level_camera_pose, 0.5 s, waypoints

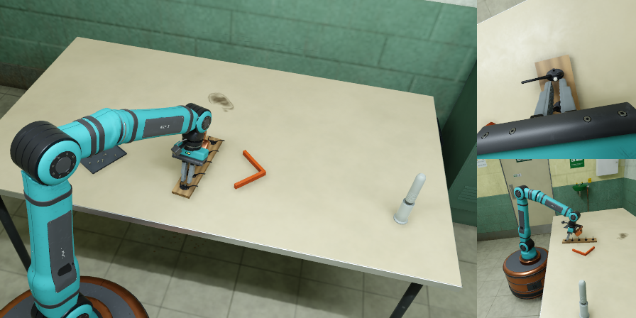R -115 1162 1060, -13 93 -33, -94 0 35, 12. Base. Camera 1199, 4 71 71, 100 -5 0
R471791515487593467406500535012 B500500500

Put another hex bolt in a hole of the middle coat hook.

R472789516487593467406499535012
